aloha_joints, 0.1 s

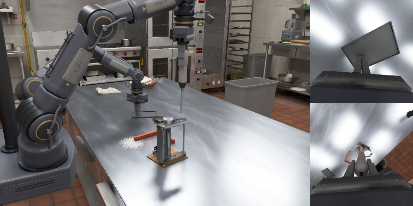R joints -16 35 -13 40 -13 107 48, 547 -237 385, 0 0 -100, -72 -69 0, 35. L joints 17 55 13 68 -36 60 46, 594 299 15, 0 0 -100, 60 -80 0, 2. Torso joints 449. Base. Camera 34 -1049 529, 42 86 -30, 90 -45 0
[0.292, 0.956, 0.226, 1.182, -0.621, 1.041, 0.805, 0.02, -0.281, 0.608, -0.231, 0.706, -0.221, 1.859, 0.829, 0.32, 0.449, 0.000, 0.000, 0.000]

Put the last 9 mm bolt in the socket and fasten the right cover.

[0.290, 0.946, 0.228, 1.188, -0.620, 1.047, 0.799, 0.00, -0.283, 0.606, -0.231, 0.708, -0.223, 1.858, 0.828, 0.23, 0.449, 0.000, 0.000, 0.000]
